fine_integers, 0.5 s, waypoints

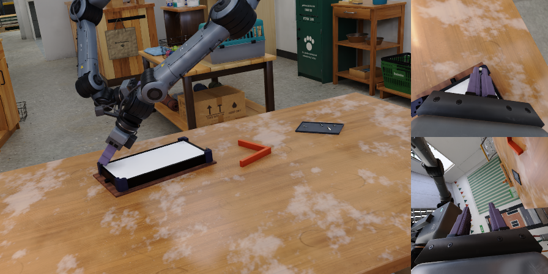R 166 -185 192, -27 95 17, -39 6 -92, 42. L 474 -177 57, 27 -57 -78, -90 -43 0, 6. Base. Camera 1411 804 583, -78 -51 -35, -52 85 -10
16569,-18539,19157,-14157,613,5309,4162,47403,-17737,5698,22569,-14244,7976,620,0,0,0

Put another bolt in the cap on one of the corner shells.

16561,-18531,19156,-14157,624,5299,4162,47360,-17718,5219,22572,-14248,7978,511,-3,5,-2
